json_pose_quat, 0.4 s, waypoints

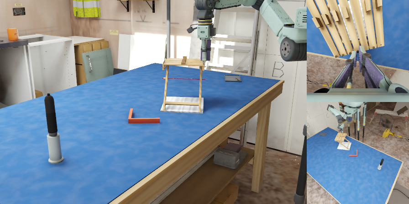R 592 149 227, -4 1 -100, 20 -98 -1, 5. Base. Camera -122 1554 529, 56 -77 -32, -81 -58 -1
{"arm": {"position": [0.592, 0.149, 0.227], "rotation": [0.006, -0.995, -0.101, 0.018], "gripper": 0.005}, "base": [0.000, 0.000, 0.000]}

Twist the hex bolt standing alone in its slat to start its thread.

{"arm": {"position": [0.593, 0.149, 0.224], "rotation": [0.005, -0.995, -0.100, 0.017], "gripper": 0.000}}
